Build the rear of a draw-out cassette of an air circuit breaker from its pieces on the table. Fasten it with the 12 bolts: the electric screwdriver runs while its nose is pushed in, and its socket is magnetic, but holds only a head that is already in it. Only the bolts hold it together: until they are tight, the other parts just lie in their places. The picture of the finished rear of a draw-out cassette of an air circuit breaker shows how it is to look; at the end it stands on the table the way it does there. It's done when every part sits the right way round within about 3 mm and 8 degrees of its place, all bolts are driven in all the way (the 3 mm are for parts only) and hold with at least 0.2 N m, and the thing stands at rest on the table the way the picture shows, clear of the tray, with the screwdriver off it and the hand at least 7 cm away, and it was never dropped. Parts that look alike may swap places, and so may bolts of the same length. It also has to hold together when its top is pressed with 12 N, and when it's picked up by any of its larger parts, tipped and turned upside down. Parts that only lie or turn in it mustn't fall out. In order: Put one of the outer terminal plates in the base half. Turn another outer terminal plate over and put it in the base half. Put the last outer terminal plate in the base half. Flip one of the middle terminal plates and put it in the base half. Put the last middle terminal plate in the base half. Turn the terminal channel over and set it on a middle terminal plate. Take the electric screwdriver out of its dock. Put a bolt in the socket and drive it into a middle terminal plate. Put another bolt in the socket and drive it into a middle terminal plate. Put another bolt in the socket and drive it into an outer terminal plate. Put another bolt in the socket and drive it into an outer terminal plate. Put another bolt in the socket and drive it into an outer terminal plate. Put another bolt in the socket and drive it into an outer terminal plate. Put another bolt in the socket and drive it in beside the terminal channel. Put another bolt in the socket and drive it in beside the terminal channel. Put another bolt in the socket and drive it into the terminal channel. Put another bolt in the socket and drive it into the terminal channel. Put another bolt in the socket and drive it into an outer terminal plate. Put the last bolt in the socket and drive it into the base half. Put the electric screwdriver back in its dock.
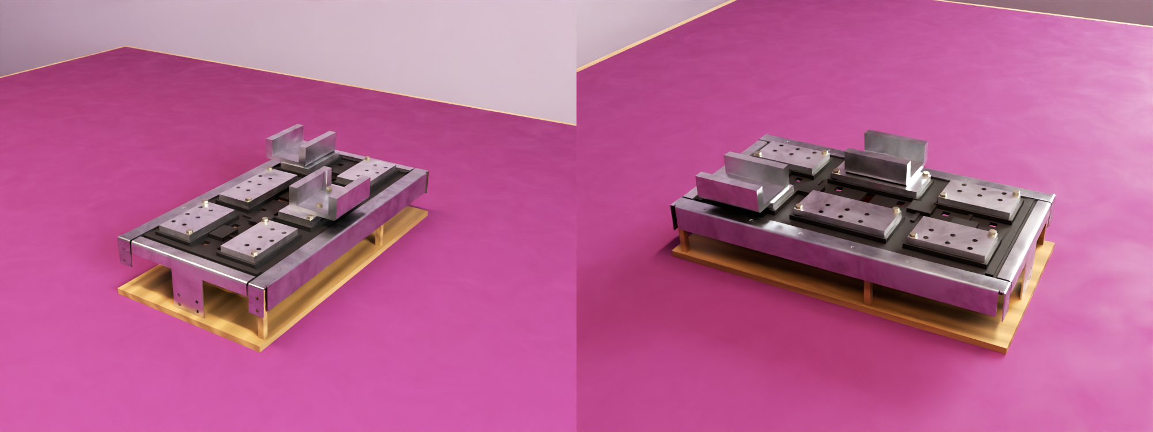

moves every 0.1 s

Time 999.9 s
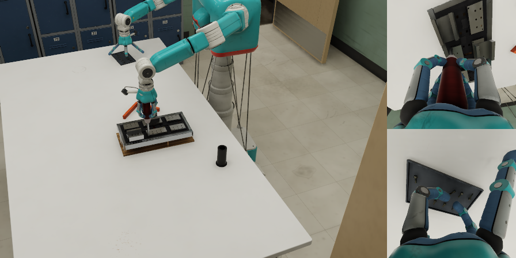C538 R403802819500600500514500401013t500487611i596500609m500513612r404500608e448741875 L453763619498600500427498569026t500521622i520500622m500481622r481500622e517687646

R501513499 Lt502470480i460508466m511529481r528511482
R500509499 Lt502470480i460508466m511529481r528511482
R500506500 Lt502470480i460508466m511529481r528511482
R500503499 Lt502470480i460508466m511529481r528511482
R500501499 Lt502470480i460508466m511529481r528511482
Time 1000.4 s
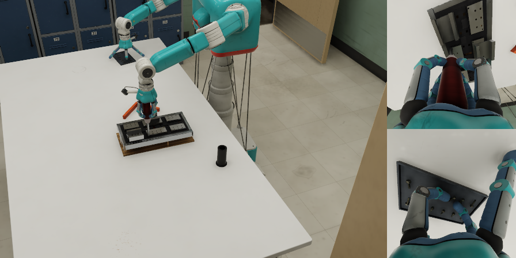C538 R403806819500600500514500401013t500487611i596500609m500513612r404500608e449743874 L453763619498600500427498569026t500521622i520500622m500481622r481500622e517687646

Lt502470480i460508466m511529481r528511482
Lt502470480i460508466m511529481r528511482
Lt502470480i460508466m511529481r528511482
Lt502470480i460508466m511529481r528511482
Lt502470480i460508466m511529481r528511482
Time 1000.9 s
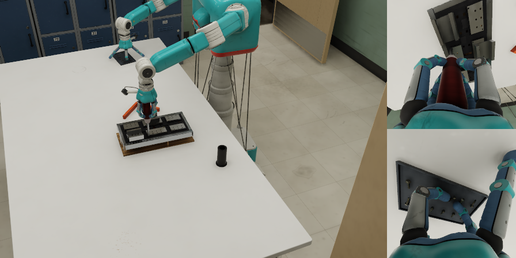C538 R403806819500600500514500401012t500487611i596500609m500513612r404500608e449743874 L453763619498600500427498569026t500521622i520500622m500481622r481500622e517687646

Lt502470480i460508466m511529481r528511482
Lt502470480i460508466m511529481r528511482
R500499500 Lt502470480i460508466m511529481r528511482
R500501500 Lt502470480i460508466m511529481r528511482
R500502500 Lt502470480i460508466m511529481r528511482
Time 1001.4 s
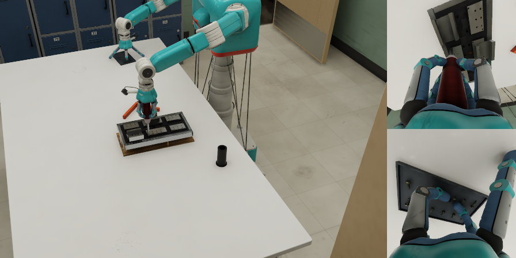C538 R403807819500600499514499401012t500487611i596500609m500513611r404500608e449743874 L453763619498600500427498569026t500521622i520500622m500481622r481500622e517687646

R500502499 Lt502470480i460508466m511529481r528511482
Lt502470480i460508466m511529481r528511482
L501507500t502470480i460508466m511529481r528511482
Rt500499501m500501501 Lt502470480i460508466m511529481r528511482
Rm500502501 Lt502470479i460508466m511529481r528511482
Lt502470479i460508466m511529481r528511482
Rt500499502 Lt502470480i460508466m511529481r528511482
Rm500502502 Lt502470480i460508466m511529481r528511482
Lt502470480i460508466m511529481r528511482
Rt500498502m500502502 Lt502470480i460508466m511529481r528511482
Lt502470480i460508466m511529481r528511482
Rt500498502 Lt502470480i460508466m511529481r528511482
Rm500503502 Lt502470479i460508466m511529481r528511482
Rt500498503 Lt502470479i460508466m511529481r528511482
Rt500497503m500503503 Lt502470480i460508466m511529481r528511482
Lt502470480i460508466m511529481r528511482
Lt502470480i460508466m511529481r528511482
Lt502470479i460508466m511529481r528511482
Lt502470479i460508466m511529481r528511482
Lt502470479i460508466m511529481r528511482
Rt500497503 Lt502470480i460508466m511529481r528511482
Lt502470480i460508466m511529481r528511482
Lt502470480i460508466m511529481r528511482
Lt502470479i460508466m511529481r528511482
Rm500504502 Lt502470479i460508466m511529481r528511482
Rt500496502 Lt502470480i460508466m511529481r528511482
Lt502470480i460508466m511529481r528511482
Lt502470480i460508466m511529481r528511482
Rt500497503 Lt502470479i460508466m511529481r528511482
Lt502470479i460508466m511529481r528511482
Lt502470480i460508466m511529481r528511482
Lt502470480i460508466m511529481r528511482
Lt502470480i460508466m511529481r528511482
Rm500502502 Lt502470479i460508466m511529481r528511482
Lt502470479i460508466m511529481r528511482
Lt502470480i460508466m511529481r528511482
Lt502470480i460508466m511529481r528511482
Rt500499502m500500502 Lt502470480i460508466m511529481r528511482
Rt500504500m500495500 Lt502470479i460508466m511529481r528511482
